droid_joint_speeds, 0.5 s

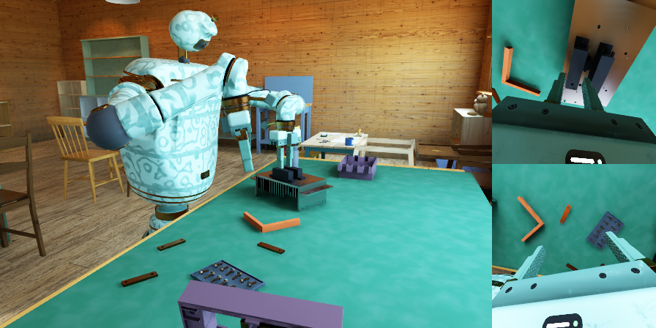R joints 77 62 -51 121 132 -129 75, 452 -289 252, 16 7 -98, 42 -91 0, 110. L joints 86 35 -82 119 118 -116 95, 412 116 148, 0 -1 -100, 44 90 -1, 31. Torso joints 279. Base. Camera 803 -1062 445, -41 88 -23, 91 41 -1

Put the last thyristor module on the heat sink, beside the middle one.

[0.00, 0.00, 0.00, 0.00, 0.00, 0.00, 0.00, 0.00, 0.06, 0.00, 0.00, 0.01, 0.07, -0.01, 0.02, 0.72, 0.000, 0.000, 0.000, 0.000]
